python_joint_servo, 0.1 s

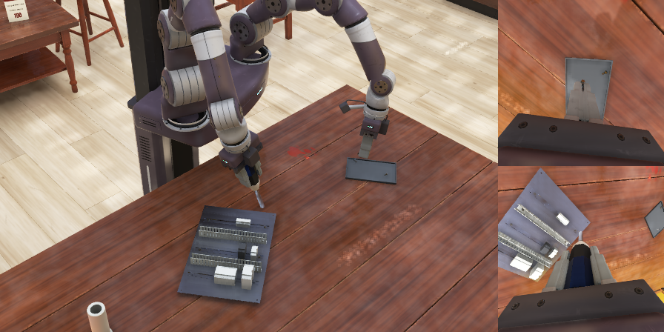R joints 39 -2 30 114 26 45 -42, 319 -309 208, 13 28 -95, 25 92 31, 33. L joints -8 43 18 85 19 37 2, 491 83 69, -4 -19 -98, -17 97 -18, 2. Torso joints 668. Base. Camera 860 -1362 1218, -35 68 -64, 89 46 1
right.servo_j([0.673, -0.041, 0.529, 1.995, 0.447, 0.785, -0.733])
right.gripper.move(0.033)
left.servo_j([-0.142, 0.753, 0.313, 1.478, 0.337, 0.646, 0.031])
left.gripper.move(0.002)
torso.move(0.668)
base.move(0.000, 0.000, 0.000)

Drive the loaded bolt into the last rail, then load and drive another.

right.servo_j([0.601, -0.043, 0.546, 1.998, 0.573, 0.803, -0.768])
right.gripper.move(0.000)
left.servo_j([-0.133, 0.741, 0.311, 1.495, 0.382, 0.662, 0.148])
left.gripper.move(0.000)
base.move(0.000, 0.000, 0.001)
